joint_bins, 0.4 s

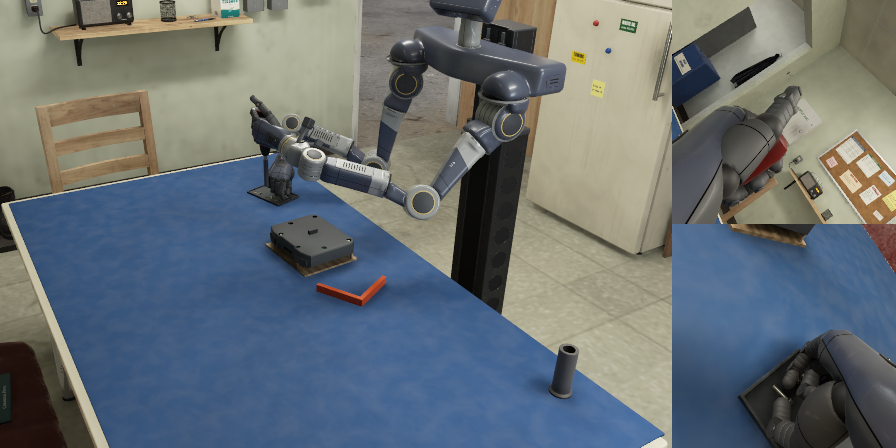R joints 36 19 6 89 35 -101 -75, 426 -360 762, -1 0 -100, 74 67 -1, 2, tips 18 34 106, 18 60 108, 7 43 74, -10 40 66, -21 39 60. L joints -9 51 -31 58 128 -38 -2, 562 -206 1122, -38 -89 26, -92 34 -19, 0, tips 69 -94 79, 21 -47 90, 5 -36 80, -11 -30 67, -28 -39 73. Torso joints 529. Base. Camera 1361 1496 1728, -46 -76 -45, -86 51 2

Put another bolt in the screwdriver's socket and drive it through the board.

128 128 128 127 128 129 127 0 128 131 128 129 124 128 128 128 128 128 128 128 128 128 128 128 128 128 128 128 128 128 1 128 128 128 128 128 128 128 128 128 128 128 128 128 128 128 128 128 128 128
